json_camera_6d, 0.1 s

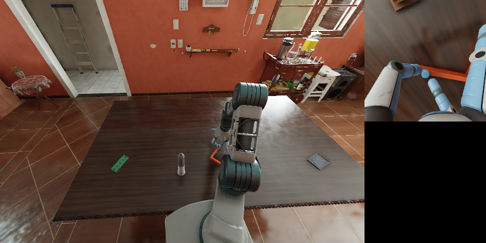R 258 156 936, 0 71 70, -95 22 -22, 26, tips 0 -22 158, 124 0 138, 0 22 157, -124 0 138. Base. Head -11 44. Camera 807, 0 -72 -70
{"arm": {"position": [0.258, 0.156, 0.936], "rotation": [0.311, 0.667, -0.677, -0.951, 0.217, -0.222], "gripper": 0.026, "thumb": [0.000, -0.022, 0.158], "index": [0.124, 0.000, 0.138], "middle": [0.000, 0.022, 0.157], "ring": [-0.124, 0.000, 0.138]}, "base": [0.000, 0.000, 0.000], "head": [-0.187, 0.771]}

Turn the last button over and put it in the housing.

{"arm": {"position": [0.258, 0.157, 0.936], "rotation": [0.175, 0.691, -0.701, -0.985, 0.123, -0.125], "gripper": 0.026, "thumb": [0.000, -0.022, 0.157], "index": [0.124, 0.000, 0.138], "middle": [0.000, 0.023, 0.157], "ring": [-0.124, 0.000, 0.138]}, "base": [0.000, 0.000, 0.000], "head": [-0.187, 0.771]}
